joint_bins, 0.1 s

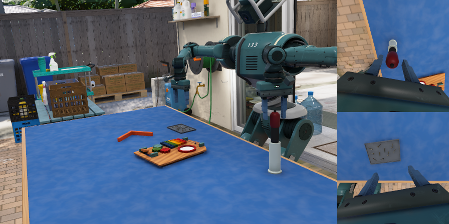R joints 101 76 -110 131 -94 82 41, 329 -296 142, 0 0 -100, 23 -97 0, 81. L joints 86 97 -80 120 -86 96 94, 315 438 210, -1 0 -100, 94 -34 -1, 53. Torso joints 369. Base. Camera 1083 1354 520, -37 -90 -23, -92 39 -7

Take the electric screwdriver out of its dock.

128 128 128 128 128 128 128 188 124 128 124 128 125 121 128 122 128 128 128 128
